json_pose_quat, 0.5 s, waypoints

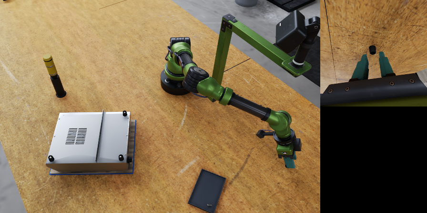R -80 607 40, -25 38 -89, -84 -54 0, 30. Camera 634 804 997, -36 -55 -75, -83 56 -1
{"arm": {"position": [-0.080, 0.607, 0.040], "rotation": [0.111, -0.854, 0.465, 0.204], "gripper": 0.030}}

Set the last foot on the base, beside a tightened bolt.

{"arm": {"position": [-0.081, 0.607, 0.026], "gripper": 0.029}}
